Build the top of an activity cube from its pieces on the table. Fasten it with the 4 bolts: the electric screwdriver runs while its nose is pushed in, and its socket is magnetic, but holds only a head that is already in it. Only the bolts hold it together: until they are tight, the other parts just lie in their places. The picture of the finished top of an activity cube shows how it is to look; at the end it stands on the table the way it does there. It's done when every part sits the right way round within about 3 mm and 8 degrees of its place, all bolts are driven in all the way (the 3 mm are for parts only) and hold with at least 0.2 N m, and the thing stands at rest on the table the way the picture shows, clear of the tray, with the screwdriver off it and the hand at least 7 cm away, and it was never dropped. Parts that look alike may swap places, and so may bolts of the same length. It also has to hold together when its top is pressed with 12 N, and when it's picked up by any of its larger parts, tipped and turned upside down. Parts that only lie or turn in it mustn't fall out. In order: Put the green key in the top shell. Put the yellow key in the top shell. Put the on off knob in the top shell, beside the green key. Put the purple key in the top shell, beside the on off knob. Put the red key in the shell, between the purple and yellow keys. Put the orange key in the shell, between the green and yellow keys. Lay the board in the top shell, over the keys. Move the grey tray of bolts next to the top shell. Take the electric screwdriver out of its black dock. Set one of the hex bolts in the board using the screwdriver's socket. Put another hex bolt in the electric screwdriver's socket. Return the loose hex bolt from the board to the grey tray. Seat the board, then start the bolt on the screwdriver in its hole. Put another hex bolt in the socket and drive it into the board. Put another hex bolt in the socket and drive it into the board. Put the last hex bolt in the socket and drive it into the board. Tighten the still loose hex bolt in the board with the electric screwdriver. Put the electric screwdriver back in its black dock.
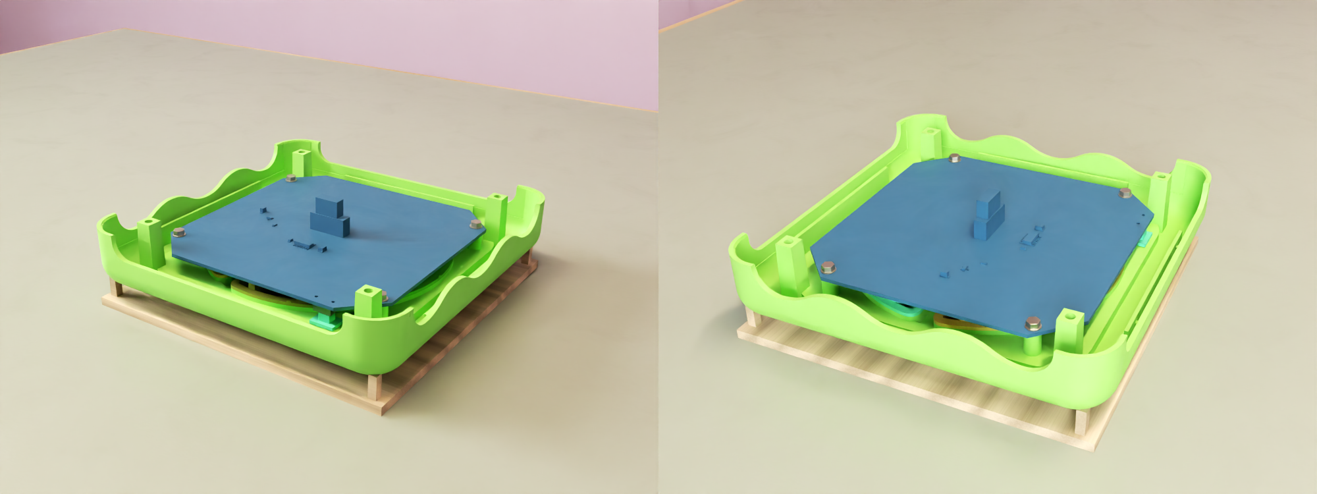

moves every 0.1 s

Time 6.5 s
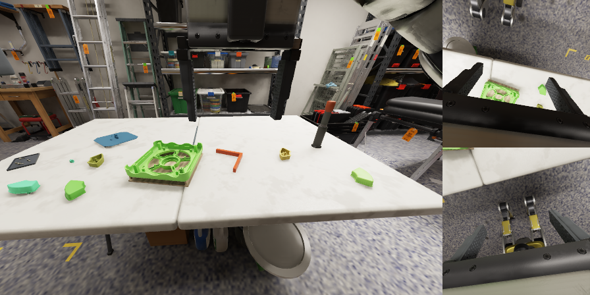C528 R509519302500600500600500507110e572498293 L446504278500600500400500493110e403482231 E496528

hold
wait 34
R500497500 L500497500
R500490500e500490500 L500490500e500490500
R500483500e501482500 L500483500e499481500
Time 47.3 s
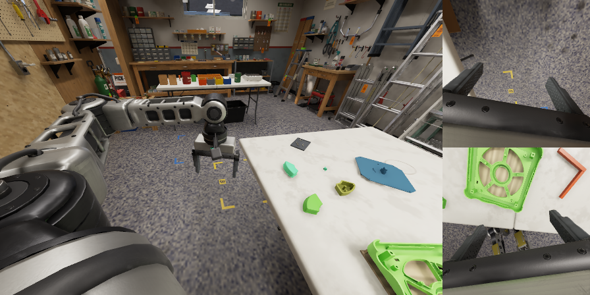C535 R618554246500600500550500414110e616511175 L499590336500600500401500517110e428539330 E540535

B553500500
B545500500
B535500500
B522500500
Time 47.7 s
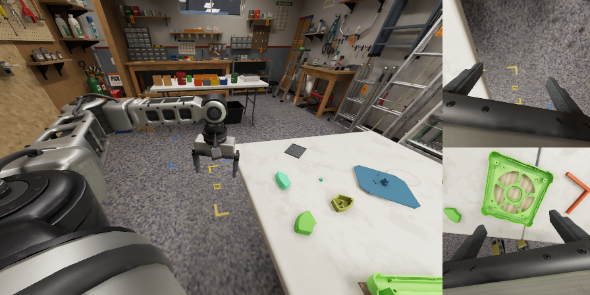C535 R618554246500600499550499414110e616511175 L499590336499600500401499517110e427539330 E540535

B509500500
R499499498 L500499499 B501500495
R501499493501501500500 L505499499500502500500 B499500484
R503500487500503500500 L513500499500504500500 B499500471
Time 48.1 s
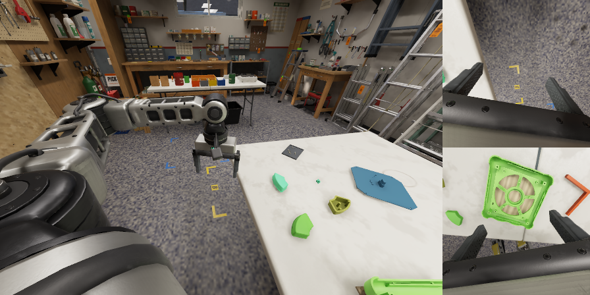C535 R618553245500600500550500413110e616511174 L500590336500600500402500518110e429539331 E540535

R505501481500505500500 L519500499500504500500 B500500460
R504500479500505500500 L520500499500504500500 B501500450
R503500480500505500500 L519500498500505500500 B501500441
R502500482500504500500 L518500498500505500500e516497506 B500500434
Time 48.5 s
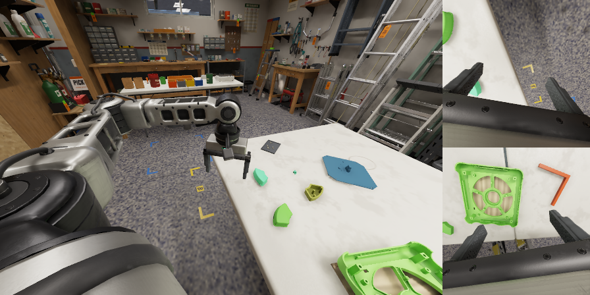C535 R620554236500600500543500410110e615516166 L508590335499600500403500525110e437540334 E540535

R501500484500503500500e497508487 L515500498501504500500 B500500429
R501501488500503500500 L511500499501503499500e511499504 B500500426
R501501492 L508500499 B500500425
R501498495500501500500 L505498500 B500500426
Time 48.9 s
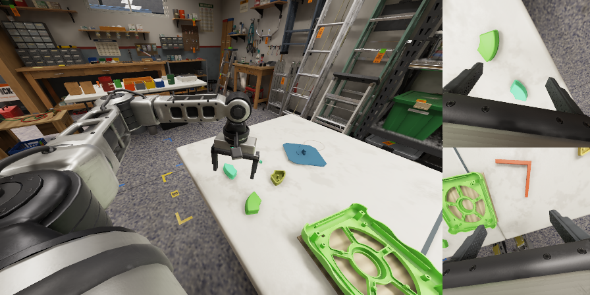C535 R620552231500600500539500408110e614519162 L514588335500600500404500529110e442538336 E540535

L501500499500500500500 B500500428
R499500502 L498501500 B500500433
R499500507499499500500 L494500501500499500500 B500500440
R499500511499497500500 L489500502500498500500 B500500449
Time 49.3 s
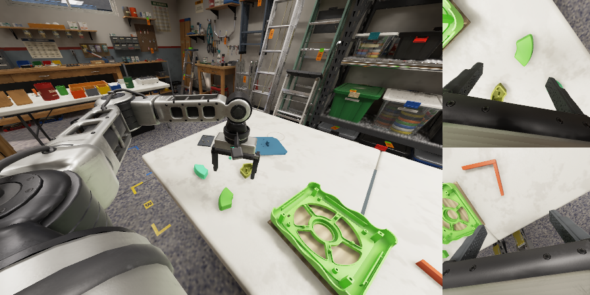C535 R620552232500600500540500408110e614518163 L513588335500600500404500529110e441538336 E540535

R498500514500496500500e503488510 L486500502500497500500 B500500459
R497500517500496500500 L484500502500496500500 B500500470
R497500519500496500500 L482501502500495500500 B500500481
R497501521500496500500 L480501502500495500500
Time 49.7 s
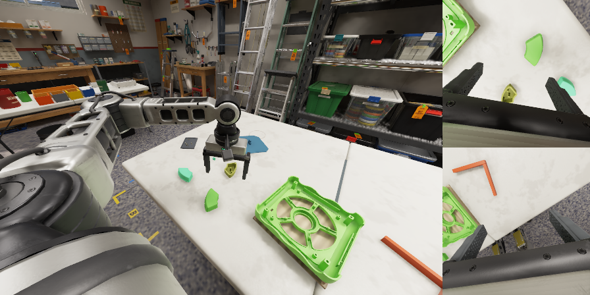C535 R619554239500600500545500411110e615515169 L506591336500600500403499523110e434538333 E540535

R496500521500495500500 L480499501500495500500
R497499516500496500500 L484500500500496500500
R498500509 L491500500
R500500503501499500500 L497500500500499500500
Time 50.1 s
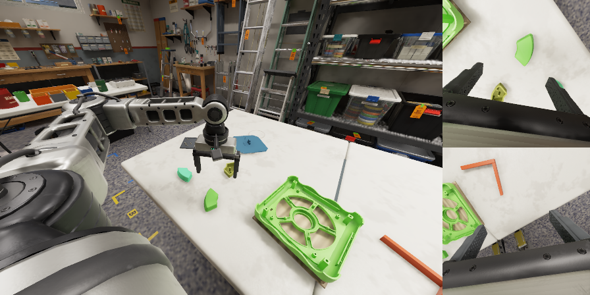C535 R618554246500600500550500413110e616512175 L500590336500600501402500517110e428538330 E540535

R500500501
hold
L499500500
hold
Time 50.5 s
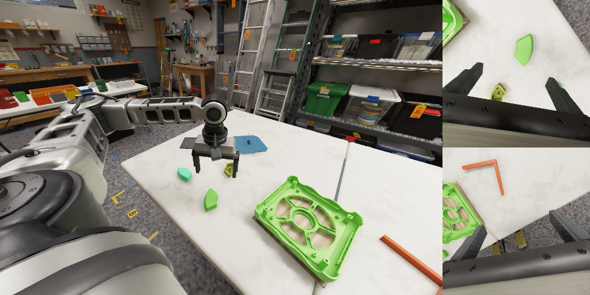C535 R618554246500600500550500414110e616512175 L499590336500600500401500517110e428538330 E540535

hold
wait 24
L500500500500500500486
L499506500500500502500
L498514500501500505469
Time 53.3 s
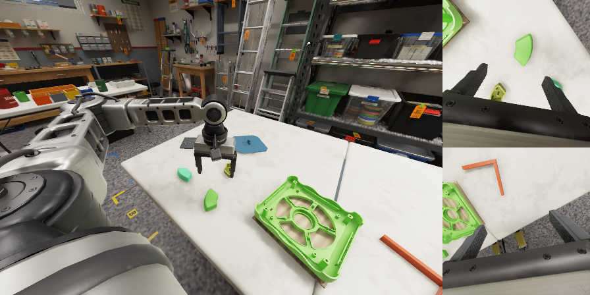C535 R618554246500600500550500414110e616512175 L499591336499600500401499517096e428539330 E540535

L498521501502500508500
L497525501502500510488
L497524501502500509500
L498518500501500507500
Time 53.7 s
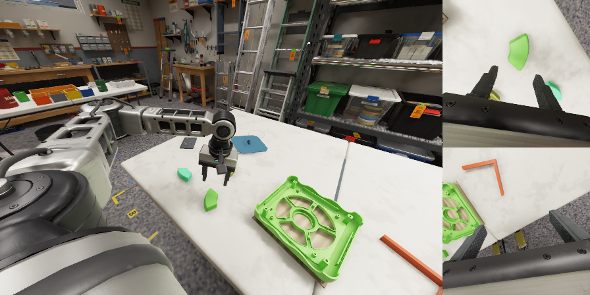C535 R618554246500600500550500414110e616512175 L498601336486599503403485517062e434542333 E540535

L499510500501500504500
hold
hold
hold
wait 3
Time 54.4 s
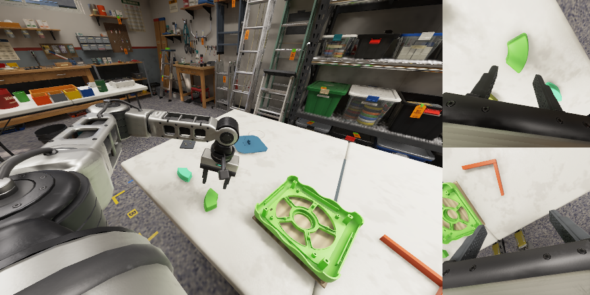C535 R618554246500600500550500414110e616512175 L498604336482598504403482517062e436543333 E540535

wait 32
L500501499
L498508497500498501500
L496517495500496501500
L494524493500494500500
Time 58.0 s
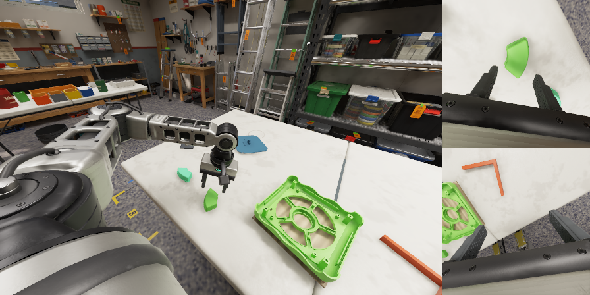C535 R618554246500600500550500414110e616512175 L496609335481598503403481513062e436544333 E540535

L494526492500494500500
L495523494500496500500
L497519497500498500500
L497515499
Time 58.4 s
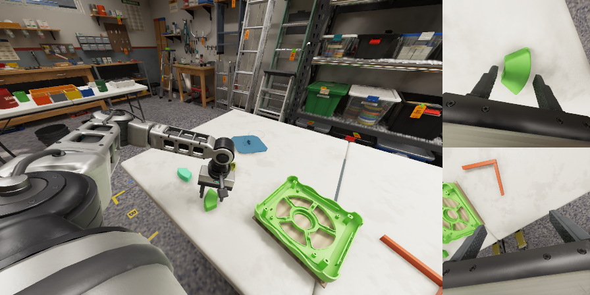C535 R618554246500600500550500414110e616512175 L494618333481598502402481507062e435547333 E540535

L497512500
L498507500
hold
L500500500
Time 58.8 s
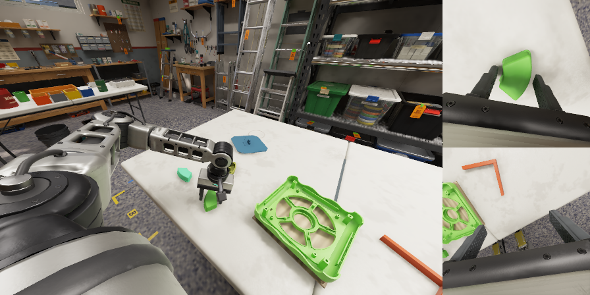C535 R618554246500600500550500414110e616512175 L494621333481598502402481507062e435548332 E540535

L500500500500500500468
hold
hold
hold
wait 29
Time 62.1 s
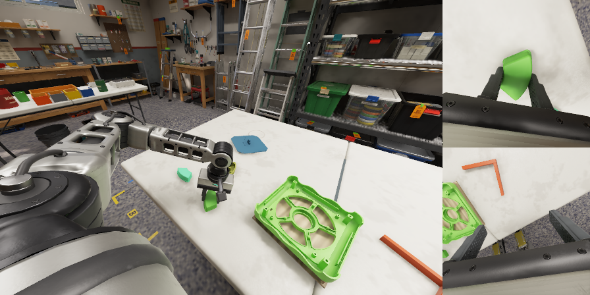C535 R618554246500600500550500414110e616512175 L494621333481598502402481507043e435548332 E540535

R498501503502499501486 L501496500
R493503510506497505500 L501485500
R487505517511495510471 L501473500499499499500e495488500
R482507525517492515500 L501463500497497496500
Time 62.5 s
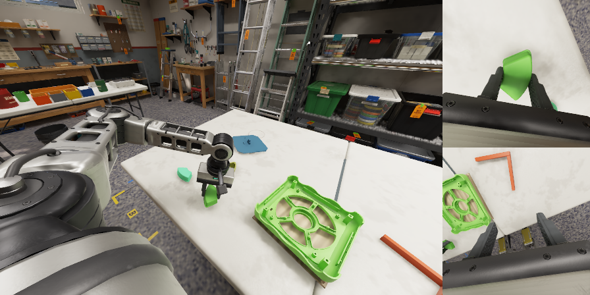C535 R614555252489599512554516418070e617513174 L494612332482598501402482506043e434545332 E540535

R477507531521490518482 L505457497494495493500
R475507534522489519500e504514497 L517459492488492487500
R475507534523489519486 L531465487483490483500
R476506534524490519500 L542472483480488481500
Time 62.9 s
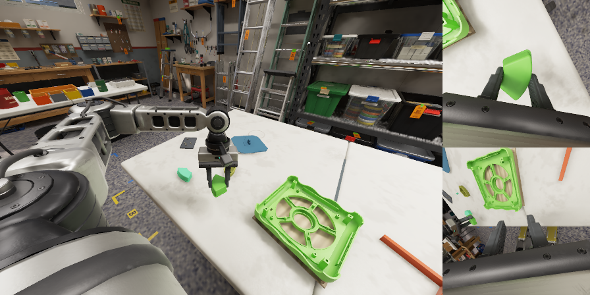C535 R603559266458582538556557439037e619521173 L504596328505598480400504495043e430541331 E540535

R476505534525491519487 L547477480479488481500
R476504534526492518500 L549479481479488481500
R477504533527493517494 L550479482478488481500
R477504533528495516500e505523512 L549477482477488481500
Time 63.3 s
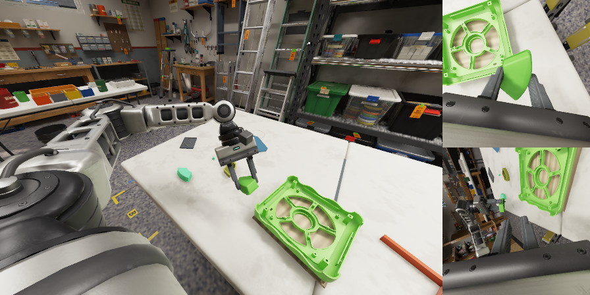C535 R592561281434548558541587474018e621530176 L525586320537581454408526472043e434543333 E540535

R478503531527496515500 L547477483478489483500
R482502525522496513500e503534516 L540480486481492486500
R486502520518497510500 L533483488483494488500e511508503
R487502517517498509500 L532484488483494488500
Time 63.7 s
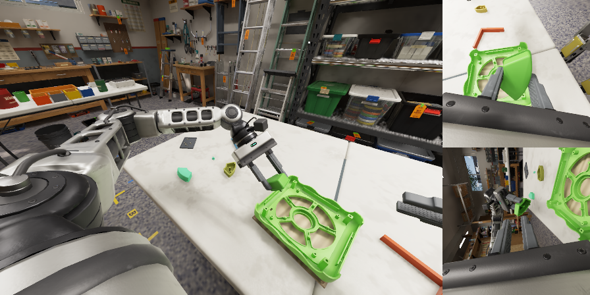C535 R585561291425516564525597505018e622544183 L542577314557556440418533453043e439547334 E540535

R488501515515498509500 L537481486480493487500
R491502513512498507500 L543477485477493485500
R495501508507499504500 L545475485476493484500
L542476487477493485500e527540493
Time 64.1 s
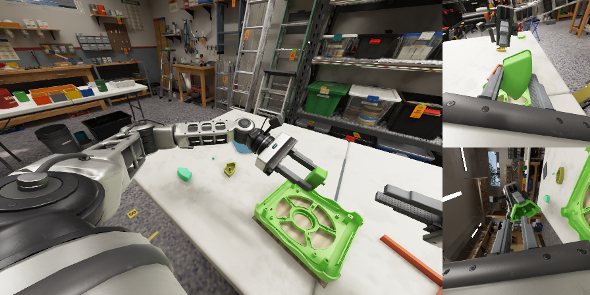C535 R582562296423500564516597520018e620558189 L561567308572519434431530434043e448557335 E540535

L533481490482494488500e523540489
Re499504499 L522487494487496492500
L511493497493498495500
L503498499
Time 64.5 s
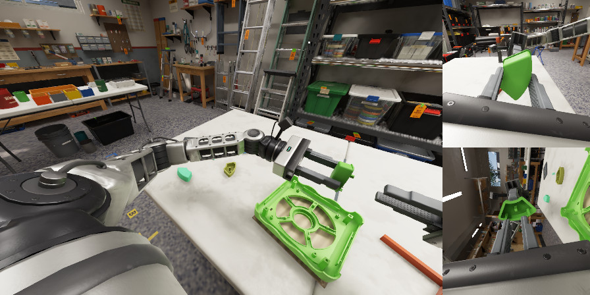C535 R582562296423500564516597520018e619559189 L569562305577500436438526426043e456569331 E540535

R500499500
hold
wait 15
R499500501
R493500505
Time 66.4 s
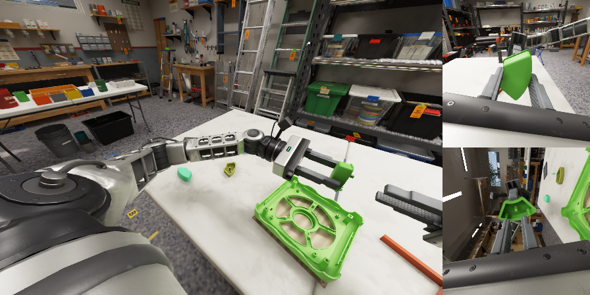C535 R582562296423500564516597520018e620559189 L569562305577500436438526426043e456569331 E540535

R486500511499500499500e498508510
R481500516e496512515
R480501517498500499500e495513517 Le501503498
R482500515e495512515
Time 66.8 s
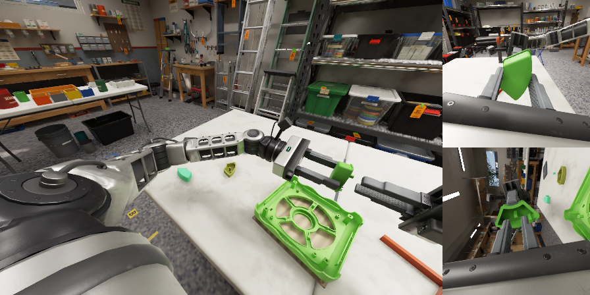C535 R574562302423502564518597518018e618564195 L569562305577500436438526426043e456570331 E540535

R485500512e495511513
R488500510500501500500
R491500508e496507508
R495500504
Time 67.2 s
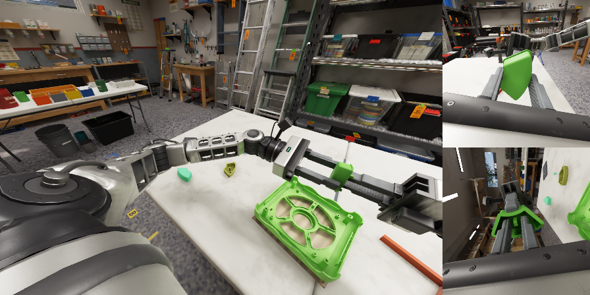C535 R569562307423502564518597518018e616568200 L569562305577500436438526426043e456570331 E540535

hold
R500500500
R500500500500500500482
hold
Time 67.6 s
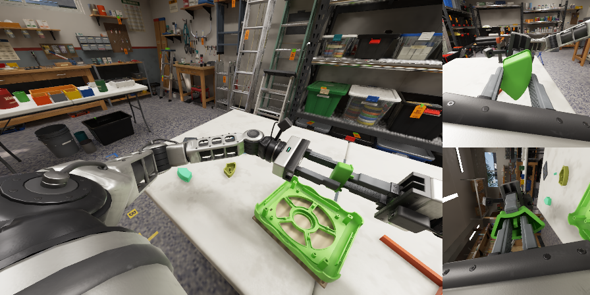C535 R568562307423502564518597518006e616568200 L569562305577500436438526426043e456570331 E540535

hold
hold
hold
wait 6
L500500500500500500519
